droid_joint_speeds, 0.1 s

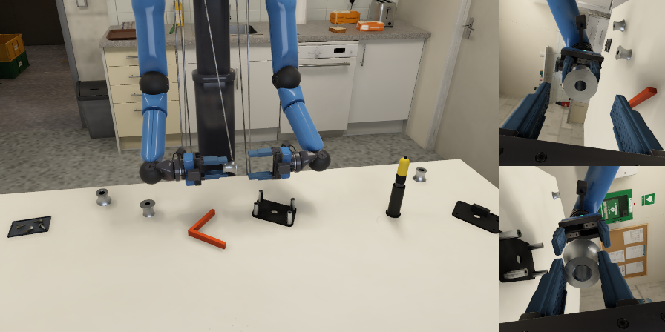R joints 5 5 54 87 -94 -32, 399 -18 166, 0 100 0, 0 0 100, 39. L joints 14 7 51 82 -102 -33, 398 74 165, 0 -100 0, 0 0 -100, 72. Torso joints 819. Base. Camera 1517 -119 802, -86 14 -49, 16 99 1

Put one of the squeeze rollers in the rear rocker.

[0.00, 0.00, 0.00, 0.00, 0.00, 0.00, 0.70, -0.24, -0.02, 0.01, 0.13, 0.21, 0.02, 0.36, 0.000, 0.000, 0.000, 0.00]
